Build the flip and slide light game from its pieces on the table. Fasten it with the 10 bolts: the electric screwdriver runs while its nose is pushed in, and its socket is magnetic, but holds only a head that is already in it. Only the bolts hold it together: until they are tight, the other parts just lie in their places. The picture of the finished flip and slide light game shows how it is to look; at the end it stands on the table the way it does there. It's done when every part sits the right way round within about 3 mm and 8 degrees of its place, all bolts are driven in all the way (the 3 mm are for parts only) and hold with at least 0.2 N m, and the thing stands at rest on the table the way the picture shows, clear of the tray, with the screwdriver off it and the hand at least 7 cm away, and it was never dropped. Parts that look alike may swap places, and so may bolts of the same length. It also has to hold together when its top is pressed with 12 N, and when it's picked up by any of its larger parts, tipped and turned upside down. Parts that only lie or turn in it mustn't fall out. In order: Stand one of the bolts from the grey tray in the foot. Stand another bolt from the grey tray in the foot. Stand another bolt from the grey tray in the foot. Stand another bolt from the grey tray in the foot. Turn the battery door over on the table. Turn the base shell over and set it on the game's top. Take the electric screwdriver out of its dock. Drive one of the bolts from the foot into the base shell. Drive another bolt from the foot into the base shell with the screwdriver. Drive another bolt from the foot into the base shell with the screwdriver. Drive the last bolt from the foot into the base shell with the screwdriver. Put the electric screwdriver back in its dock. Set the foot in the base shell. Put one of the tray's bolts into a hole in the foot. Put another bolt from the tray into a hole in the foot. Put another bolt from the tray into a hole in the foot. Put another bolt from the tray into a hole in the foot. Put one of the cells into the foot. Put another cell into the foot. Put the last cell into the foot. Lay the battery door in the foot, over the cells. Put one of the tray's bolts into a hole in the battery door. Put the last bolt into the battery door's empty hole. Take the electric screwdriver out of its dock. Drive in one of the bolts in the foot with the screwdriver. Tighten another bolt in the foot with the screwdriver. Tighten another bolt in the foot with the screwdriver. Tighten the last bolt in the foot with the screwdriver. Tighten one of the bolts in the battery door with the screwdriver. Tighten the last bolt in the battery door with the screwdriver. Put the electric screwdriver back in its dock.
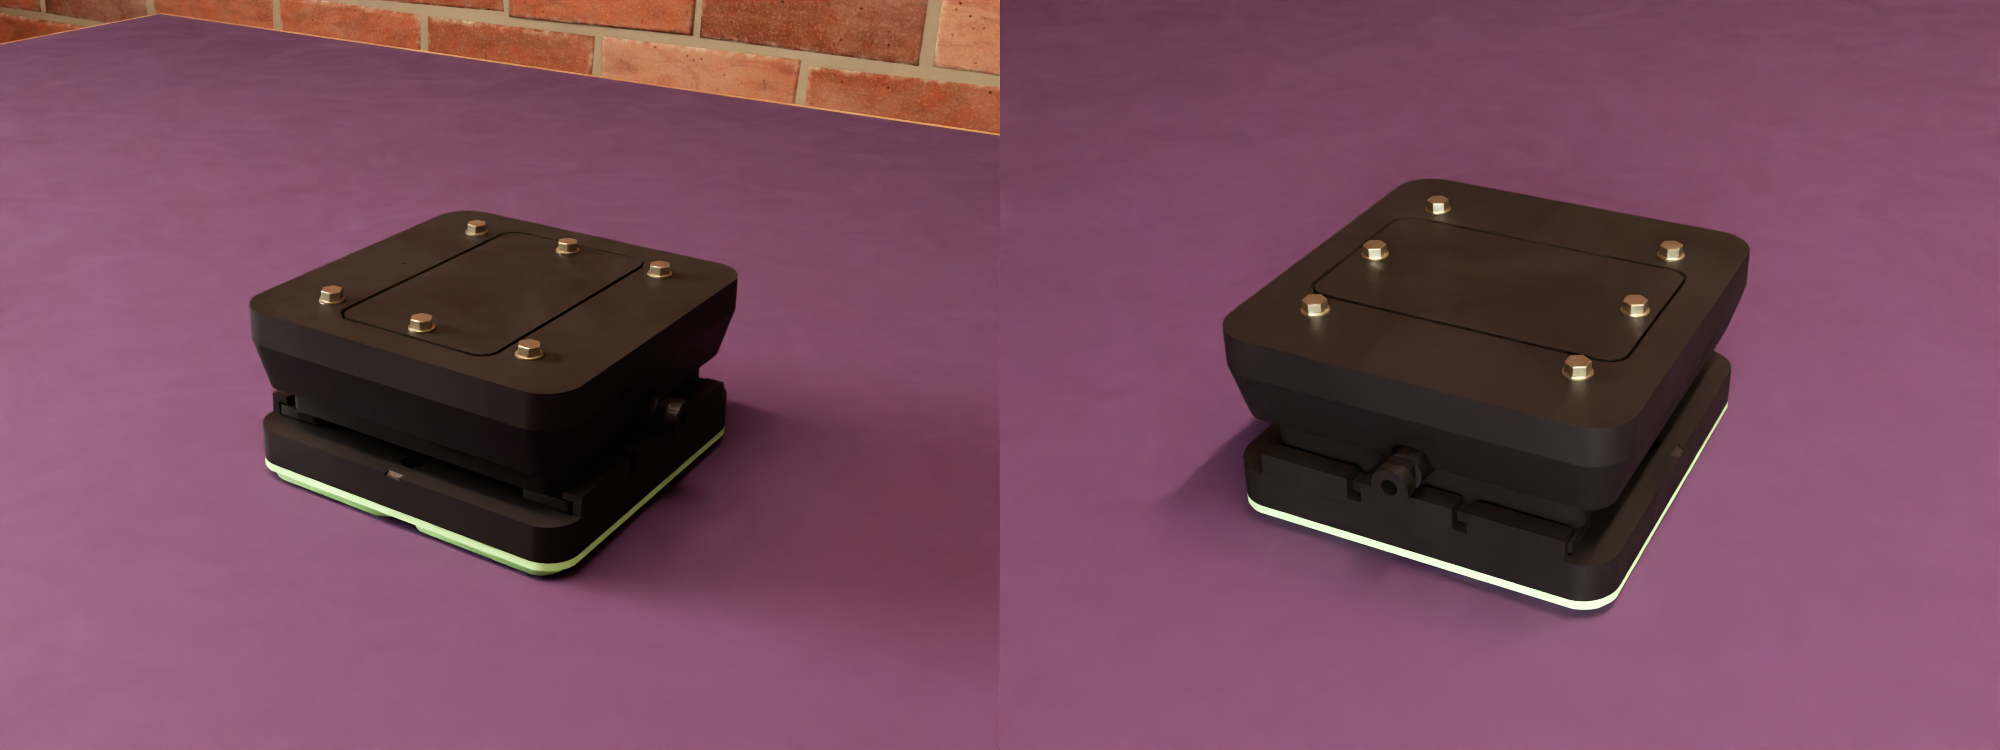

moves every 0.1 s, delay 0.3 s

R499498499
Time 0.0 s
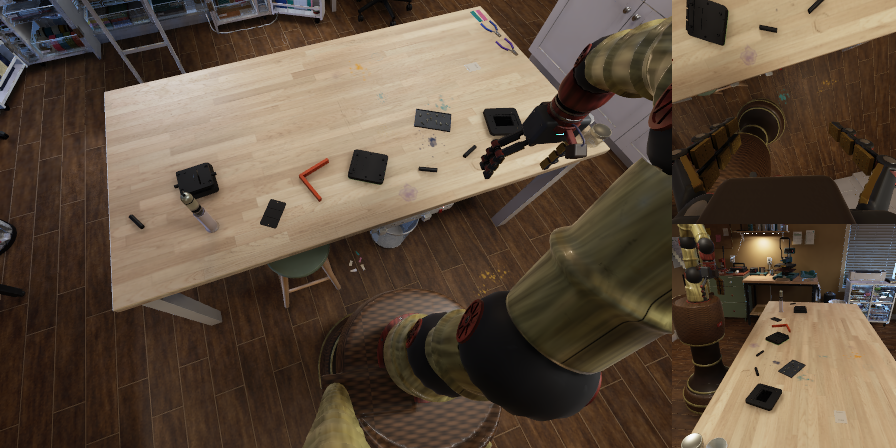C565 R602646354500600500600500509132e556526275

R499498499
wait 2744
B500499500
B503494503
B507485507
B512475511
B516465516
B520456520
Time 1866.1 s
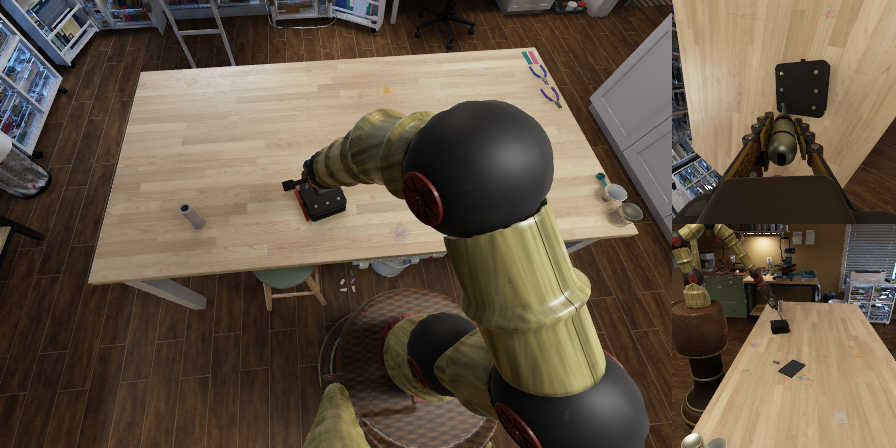C565 R479689372482588544535547419032e526547283

R501498499
hold
hold
hold
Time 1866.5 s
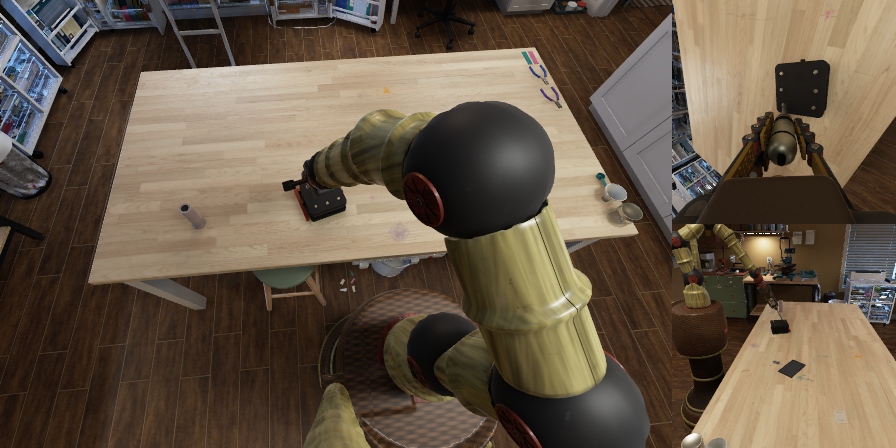C565 R479689372482588544535547419032e526547283

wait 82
R501496499
R502492499e497492506
R503487500499500500500
R506485501497500499500
R511488501494500497500e490475525
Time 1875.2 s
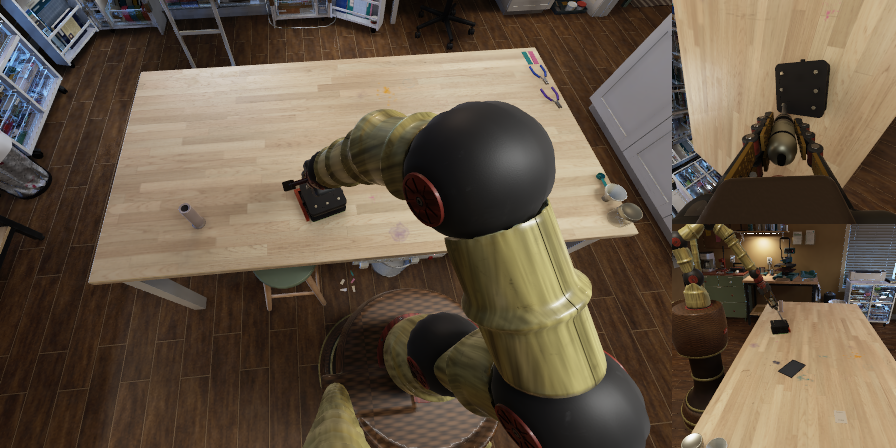C565 R479689372482588544535548419032e526547283

R512488502493500497500
R517486504491500496500e496480524
R527489505486500494500
R531486509483500493500
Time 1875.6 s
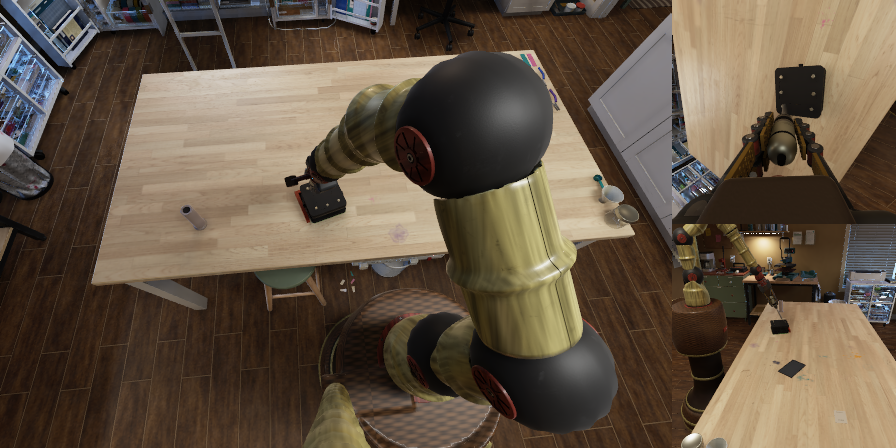C565 R482688373484591538536541416032e523540291

R533490509481500492500
R531494509482500492500e503513525
R526497508485500493500
R519500505490500495500
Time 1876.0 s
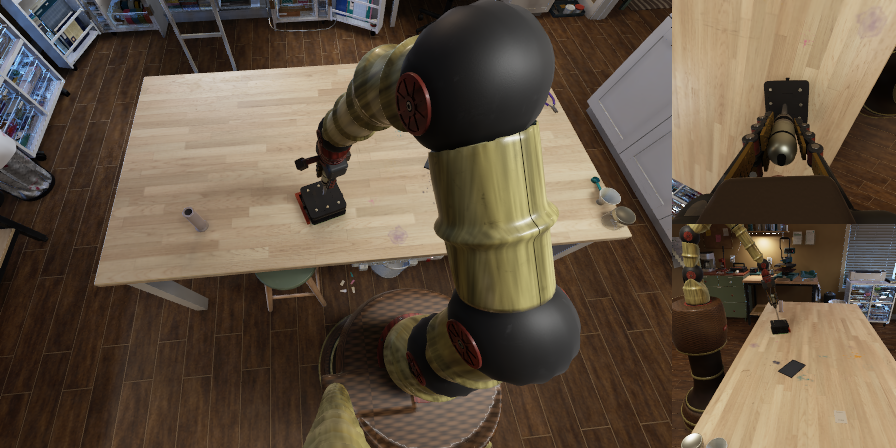C565 R493686376493598516539517410032e525539300

R511499502495500497500
R506501499
R503501499
R502501500
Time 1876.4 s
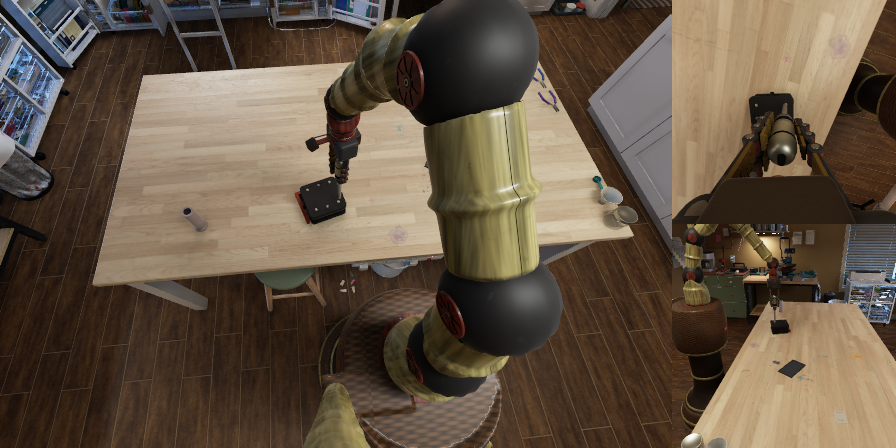C565 R501685378500600499540500408032e526542306

R502500500
R502500500
hold
hold
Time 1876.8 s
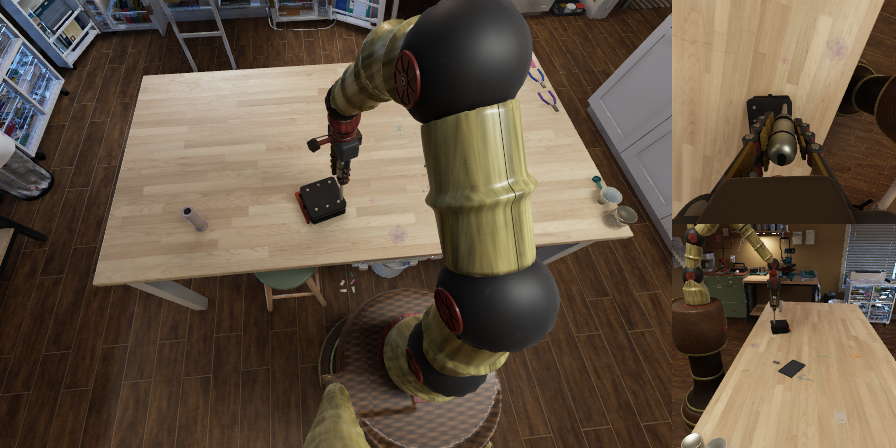C565 R501687378500600500539499408032e526542307

hold
R501497499499500500500
hold
hold
hold
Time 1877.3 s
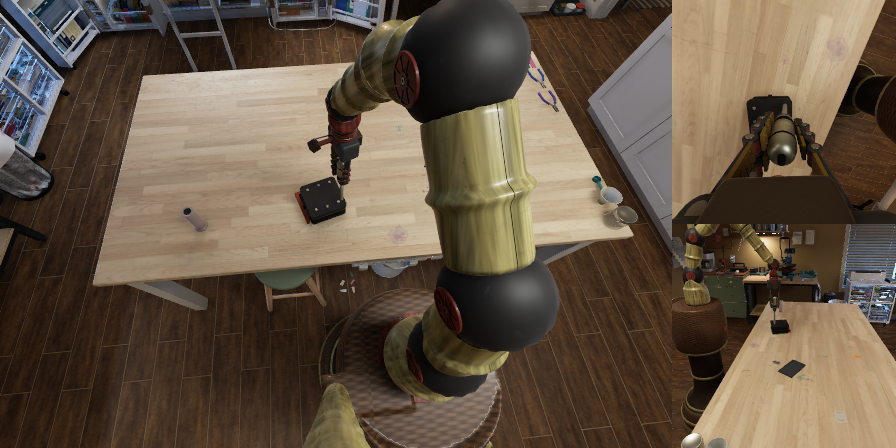C565 R502687378500600500539499408032e525543308

hold
hold
hold
hold
hold
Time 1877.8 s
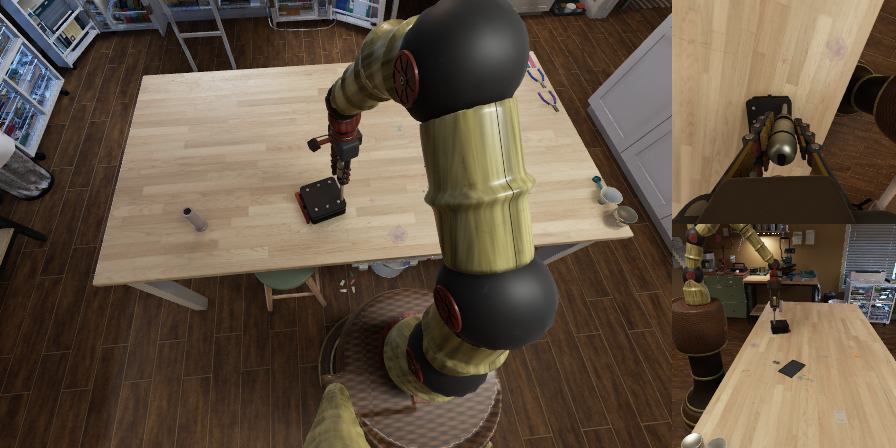C565 R502687378500600499539499408032e525543308

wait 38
R500498499
R498499498
R497500498
R497500499
R497500499
R497500499
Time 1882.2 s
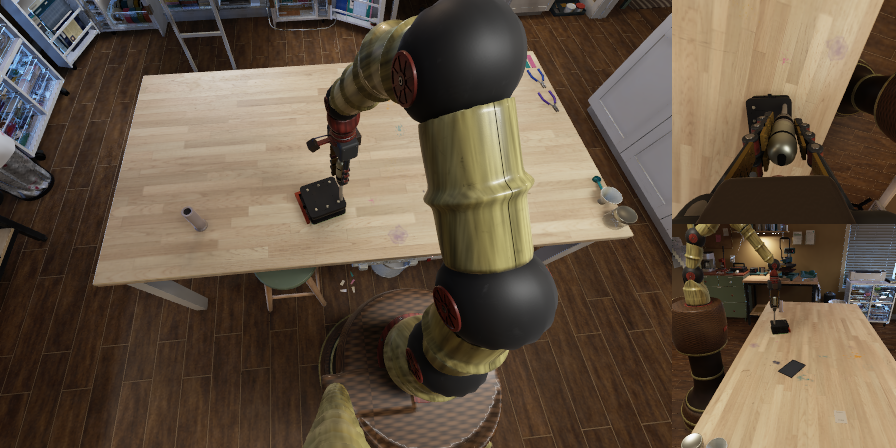C565 R501688378500600499539498408032e525543308

R498501499
R499501499
hold
R501499499
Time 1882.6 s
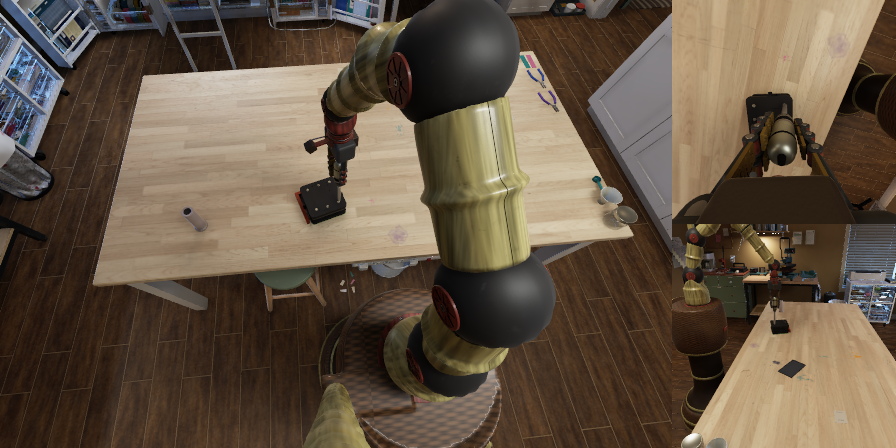C565 R499689378500600499539499408032e524544309

R502499499
R502500499
R501500498
hold
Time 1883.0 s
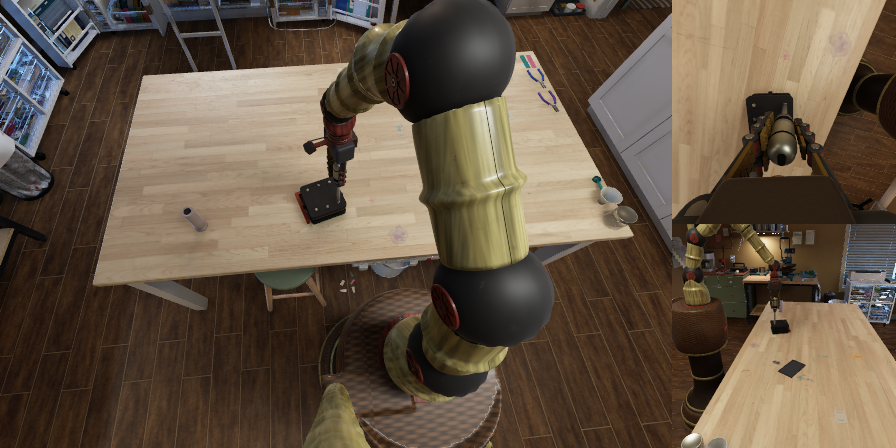C565 R499690378500600499539499408032e524544309

R500499498
R500499499
R501500499
R501498499
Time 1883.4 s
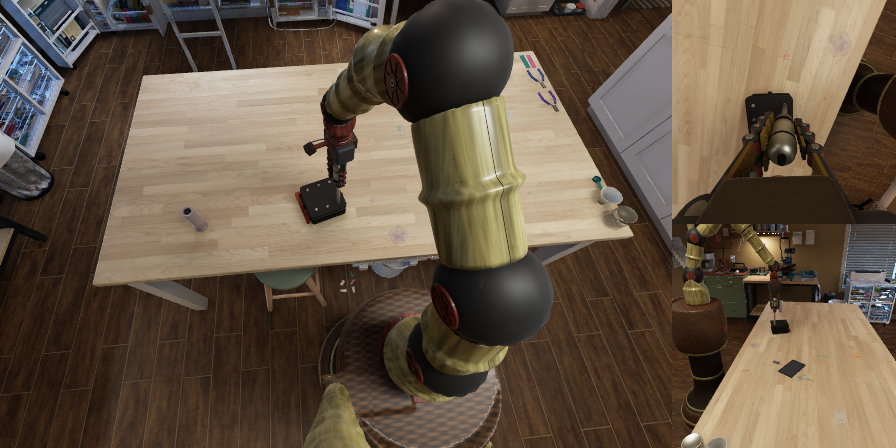C565 R499690378500600499539499408032e524545310

hold
hold
hold
hold
hold
